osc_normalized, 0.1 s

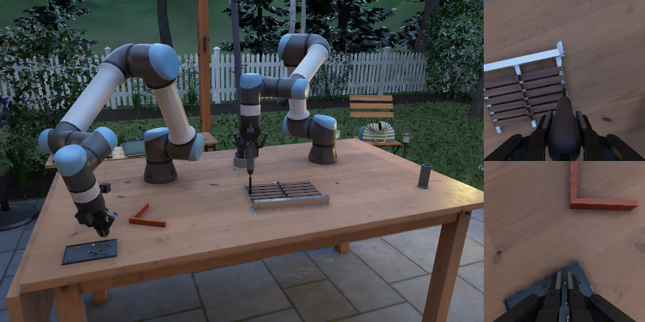R 577 -653 54, -30 17 -94, 48 88 1, 6. L 377 -103 189, 2 1 -100, -34 -94 -1, 34. Camera 1639 -570 612, -90 31 -32, 32 95 1

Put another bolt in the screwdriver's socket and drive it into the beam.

[0.000, -0.001, -0.006, 0.000, 0.000, 0.000, 0.81, 0.000, 0.000, -0.006, 0.000, 0.000, 0.000, 0.43]
